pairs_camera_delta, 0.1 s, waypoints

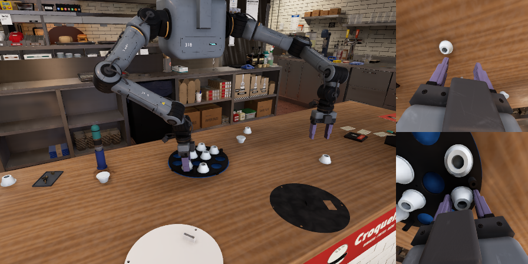R -50 154 1105, 10 92 38, -7 38 -92, 54. L 574 18 1130, 0 92 38, -100 1 -1, 62. Base. Camera 597, 0 -92 -38

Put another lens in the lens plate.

R: position x=-1 y=+4 z=+2 grip=-16 | L: position x=+0 y=+0 z=+0 | base forward=+0 left=+0 turn_left=+0.0
